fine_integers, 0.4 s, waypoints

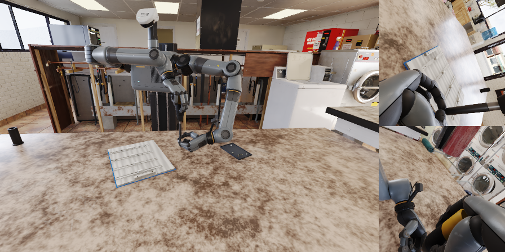R 406 289 1010, 1 4 -100, 62 78 4, 27, tips 17 27 123, 26 70 124, 6 70 124, -14 42 56. L 407 289 858, -33 -94 0, -84 30 46, 0, tips 17 -39 107, 24 -50 109, 6 -44 70, -13 -41 62. Base. Camera 1150 526 1245, -90 -23 -38, -26 97 2
40598,28854,101012,-10323,-29571,-690,2669,1720,2672,12311,2565,7024,12444,560,6958,12389,-1352,4244,5639,40656,28900,85826,12095,-10485,5852,0,1719,-3887,10718,2422,-5045,10898,560,-4365,7020,-1328,-4111,6223,0,0,0

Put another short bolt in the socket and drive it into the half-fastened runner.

40353,28996,101212,-12163,-28860,-660,1188,2106,5973,11013,2563,5408,11968,460,5324,11766,-1342,4248,5631,40656,28881,85797,12087,-10545,5824,0,1816,-4000,10668,2439,-4920,10782,560,-4365,7010,-1313,-4113,6285,1,1,8
